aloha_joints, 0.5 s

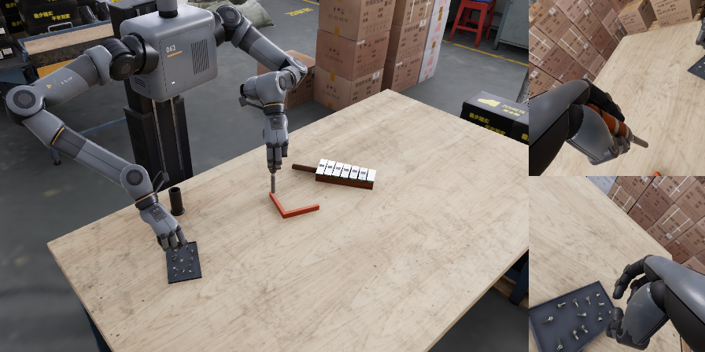R joints -17 84 -27 119 14 -32 74, 452 -390 87, 4 1 -100, 100 -9 4, 3, tips 17 32 108, 25 60 109, 6 44 75, -13 40 67. L joints 51 30 -53 110 40 -75 35, 547 -67 251, 1 1 -100, -76 65 0, 21, tips 17 -28 123, 25 -66 124, 6 -66 123, -14 -43 56. Torso joints 704. Base. Camera 1246 -891 991, -53 60 -59, 75 66 -1
[0.882, 0.523, -0.933, 1.918, 0.696, -1.316, 0.611, 0.22, 0.017, -0.028, 0.123, 0.025, -0.066, 0.124, 0.006, -0.066, 0.123, -0.014, -0.043, 0.056, -0.298, 1.464, -0.472, 2.081, 0.246, -0.567, 1.284, 0.03, 0.017, 0.032, 0.108, 0.025, 0.060, 0.109, 0.006, 0.044, 0.075, -0.013, 0.040, 0.067, 0.704, 0.000, 0.000, 0.000]

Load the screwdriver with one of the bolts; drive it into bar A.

[0.883, 0.523, -0.933, 1.919, 0.696, -1.318, 0.612, 0.07, 0.021, -0.059, 0.111, 0.024, -0.051, 0.119, 0.006, -0.053, 0.118, -0.013, -0.043, 0.057, -0.232, 1.089, -0.546, 1.950, -0.055, -0.739, 1.384, 0.03, 0.017, 0.033, 0.107, 0.025, 0.060, 0.109, 0.006, 0.044, 0.075, -0.013, 0.040, 0.067, 0.704, 0.000, 0.000, 0.000]
